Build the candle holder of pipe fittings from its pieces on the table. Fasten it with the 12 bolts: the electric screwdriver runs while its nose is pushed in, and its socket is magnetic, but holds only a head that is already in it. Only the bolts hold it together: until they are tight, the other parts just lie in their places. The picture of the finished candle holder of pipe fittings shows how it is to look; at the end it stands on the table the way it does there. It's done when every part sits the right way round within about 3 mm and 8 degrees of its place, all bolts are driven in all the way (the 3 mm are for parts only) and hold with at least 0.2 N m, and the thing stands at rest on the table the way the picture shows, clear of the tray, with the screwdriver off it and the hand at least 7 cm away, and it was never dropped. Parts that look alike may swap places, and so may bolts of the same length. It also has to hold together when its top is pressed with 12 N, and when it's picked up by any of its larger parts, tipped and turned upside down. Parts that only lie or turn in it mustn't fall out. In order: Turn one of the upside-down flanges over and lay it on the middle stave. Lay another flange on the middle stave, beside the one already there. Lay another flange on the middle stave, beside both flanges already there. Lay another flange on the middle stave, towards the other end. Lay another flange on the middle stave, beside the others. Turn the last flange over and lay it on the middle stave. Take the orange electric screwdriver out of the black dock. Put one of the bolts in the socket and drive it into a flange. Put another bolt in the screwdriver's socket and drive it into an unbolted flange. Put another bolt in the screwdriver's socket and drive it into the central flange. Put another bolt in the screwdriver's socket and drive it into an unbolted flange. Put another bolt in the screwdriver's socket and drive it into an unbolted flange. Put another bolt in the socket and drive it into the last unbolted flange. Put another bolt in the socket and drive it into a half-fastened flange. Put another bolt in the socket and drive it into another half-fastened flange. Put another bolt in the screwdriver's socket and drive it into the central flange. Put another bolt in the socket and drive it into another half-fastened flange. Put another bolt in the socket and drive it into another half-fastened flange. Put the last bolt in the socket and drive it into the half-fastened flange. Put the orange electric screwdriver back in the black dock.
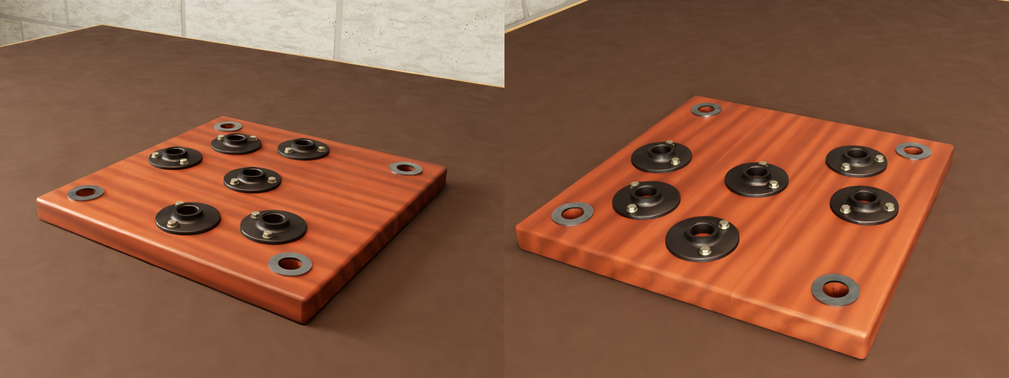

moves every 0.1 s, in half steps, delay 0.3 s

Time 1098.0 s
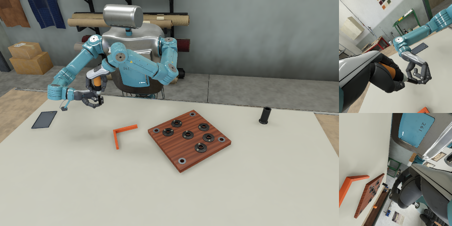C539 R408660459580537453551500586000t518540606i519554608m507545564e338654524 L411634455484599504595515526021t515477624i524439626m506443625e493631485

R499498502 L497498501500498500500
L500492500
L501486498
L504482495500500500500
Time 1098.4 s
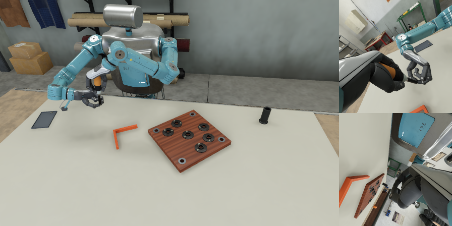C539 R408660459580537453551500586000t518540606i519554608m507545564e338654524 L411634455485599504593513535021t515477624i524439626m506443625e494630484

L511480493
L515484492
L517490493m500503499
L512496495
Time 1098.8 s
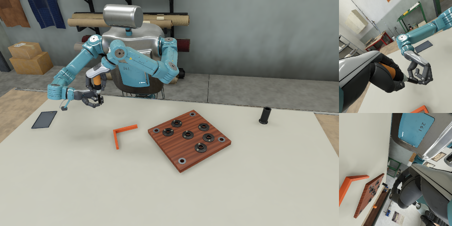C539 R408660459580537453551500586000t518540606i519554608m507545564e338654524 L412632454485599504593513535021t515477624i524439626m506443625e494629484

L495500503
hold
hold
Ri500497499
